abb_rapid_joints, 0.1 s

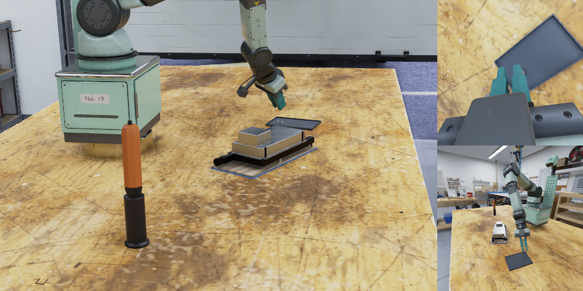R joints -4 62 30 114 -13 -16 -20, 417 298 66, 23 57 -79, 75 -62 -23, 12. Camera 637 -1728 570, -19 94 -30, 98 19 -2
MoveAbsJ [-4.1,61.6,30.1,113.7,-12.6,-15.7,-19.7], vmax, fine, tool0;
g_MoveTo 11.5;

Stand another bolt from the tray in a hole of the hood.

MoveAbsJ [-0.7,63.4,31.9,115.7,-20.1,-21.1,-24.2], vmax, fine, tool0;
